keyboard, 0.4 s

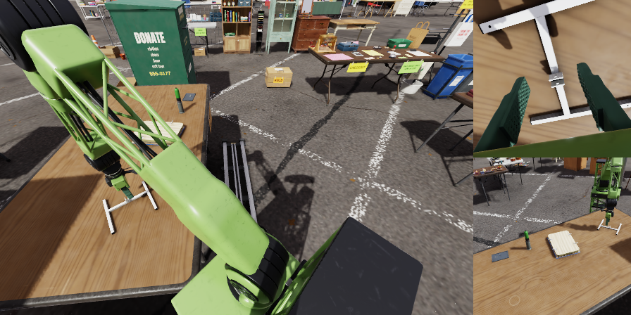R -522 729 494, 0 100 0, 60 0 -80, 60. Base. Camera 790, 0 71 71, 100 0 0

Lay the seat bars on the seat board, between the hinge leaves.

B -5 5 -0.4
